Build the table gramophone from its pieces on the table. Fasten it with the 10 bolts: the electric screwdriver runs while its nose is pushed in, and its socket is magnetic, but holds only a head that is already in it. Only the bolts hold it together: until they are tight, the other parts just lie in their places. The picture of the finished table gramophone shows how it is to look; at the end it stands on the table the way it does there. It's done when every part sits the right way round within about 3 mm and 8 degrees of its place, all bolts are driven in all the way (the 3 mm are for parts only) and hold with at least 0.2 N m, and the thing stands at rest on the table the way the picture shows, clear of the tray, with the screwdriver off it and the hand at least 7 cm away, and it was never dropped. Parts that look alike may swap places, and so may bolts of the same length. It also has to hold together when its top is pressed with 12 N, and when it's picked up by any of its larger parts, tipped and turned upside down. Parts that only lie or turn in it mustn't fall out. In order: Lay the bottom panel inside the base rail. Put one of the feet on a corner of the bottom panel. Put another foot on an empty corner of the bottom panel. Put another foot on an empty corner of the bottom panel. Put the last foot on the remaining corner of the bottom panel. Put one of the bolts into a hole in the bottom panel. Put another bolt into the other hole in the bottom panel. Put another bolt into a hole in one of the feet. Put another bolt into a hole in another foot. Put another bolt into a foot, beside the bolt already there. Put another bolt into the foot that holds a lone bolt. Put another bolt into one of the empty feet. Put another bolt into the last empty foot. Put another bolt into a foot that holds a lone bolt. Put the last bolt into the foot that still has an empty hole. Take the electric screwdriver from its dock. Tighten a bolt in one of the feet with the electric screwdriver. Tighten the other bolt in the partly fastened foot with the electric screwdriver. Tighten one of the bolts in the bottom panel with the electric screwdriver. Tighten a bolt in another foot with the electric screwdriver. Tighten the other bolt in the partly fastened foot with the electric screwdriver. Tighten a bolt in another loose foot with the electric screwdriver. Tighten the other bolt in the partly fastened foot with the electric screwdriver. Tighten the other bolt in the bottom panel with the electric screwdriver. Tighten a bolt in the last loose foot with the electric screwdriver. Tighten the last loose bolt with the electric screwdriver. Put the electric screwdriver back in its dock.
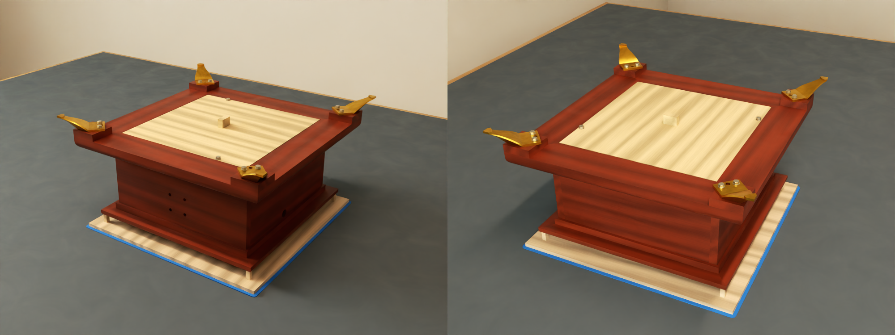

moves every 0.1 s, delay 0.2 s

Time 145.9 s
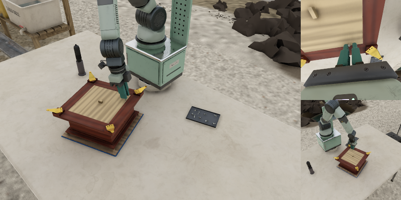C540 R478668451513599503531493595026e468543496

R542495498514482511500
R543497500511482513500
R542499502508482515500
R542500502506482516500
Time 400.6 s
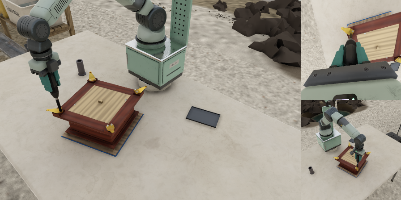C540 R410641430500600500547500588031e450555496

R533481484
R545485479
R551491478
R552496478
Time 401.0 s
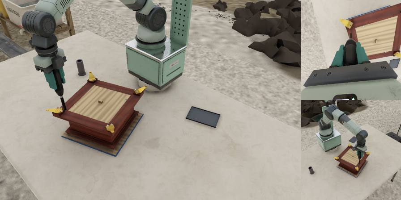C540 R422635424500600500547500588031e456551494

R551498478
R552499478
R550501478
R545502479
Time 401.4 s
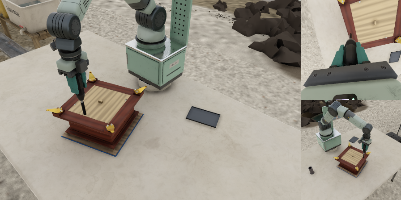C540 R445634415500600500547500588031e466548489

R538504482
R528504488
R517503493
R508501497
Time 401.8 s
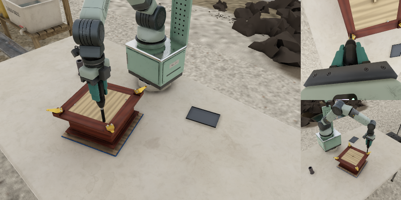C540 R462636407500600500547500588031e472549484

R503500498
hold
R500499500
hold
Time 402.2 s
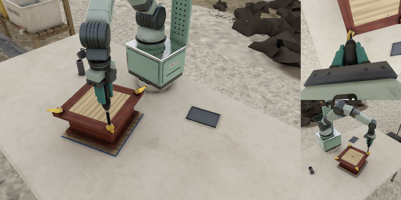C540 R464636407500600500547500588031e473550483

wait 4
R497503502
R495506503
R495508503
R497508502
R499508501
